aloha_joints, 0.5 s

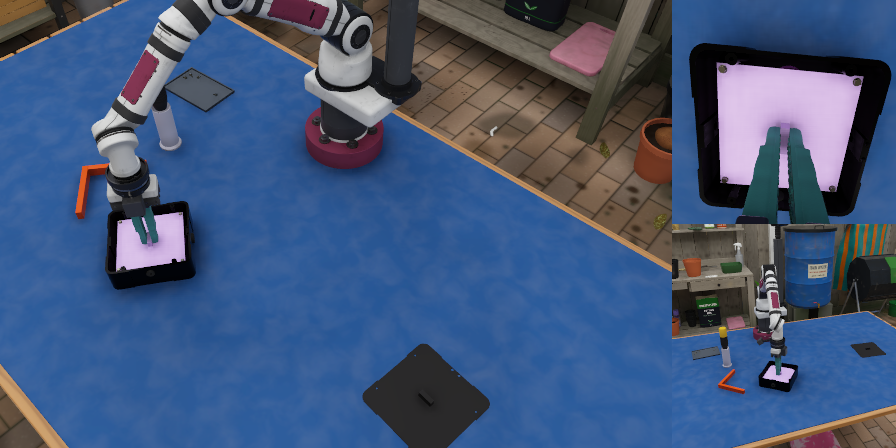R joints 8 50 84 -13 53 -76, 471 -61 47, 2 1 -100, -81 59 -1, 7. Camera 776 697 961, -47 -44 -77, -68 73 0
[0.132, 0.867, 1.465, -0.234, 0.928, -1.321, 0.08]

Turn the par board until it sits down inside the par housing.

[0.132, 0.877, 1.466, -0.231, 0.915, -1.318, 0.00]
